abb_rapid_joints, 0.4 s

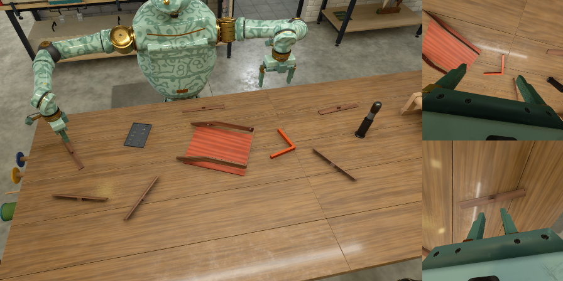R joints 66 89 -58 97 -123 103 39, 423 -541 108, 0 0 -100, -89 -46 0, 35. L joints 122 66 -84 104 162 -145 99, 462 362 301, 0 0 -100, 0 100 0, 110. Torso joints 228. Base. Camera 1353 -75 1068, -63 12 -77, 19 98 0
T_ROB_R: MoveAbsJ [66.0,89.0,-57.7,97.4,-123.3,103.0,38.9], vmax, fine, tool0;
T_ROB_R: g_MoveTo 34.6;
T_ROB_L: MoveAbsJ [122.3,66.4,-83.6,104.4,161.8,-144.6,98.7], vmax, fine, tool0;
T_ROB_L: g_MoveTo 110.0;
Set_torso [228.4];
Set_base [0.0,0.0,0.0];

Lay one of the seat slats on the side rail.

T_ROB_R: MoveAbsJ [65.8,89.2,-57.8,96.9,-123.3,102.7,39.6], vmax, fine, tool0;
T_ROB_R: g_MoveTo 37.6;
